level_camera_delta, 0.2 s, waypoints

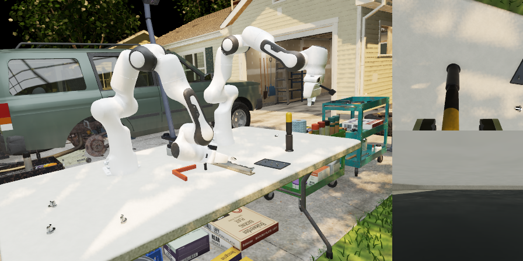R 90 403 1356, 74 34 58, -62 0 79, 30. L 590 172 1439, -11 99 8, -60 0 -80, 37. Camera 447, -1 19 98, 100 8 0

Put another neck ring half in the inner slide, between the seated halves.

R500500500500499500494 L500500500
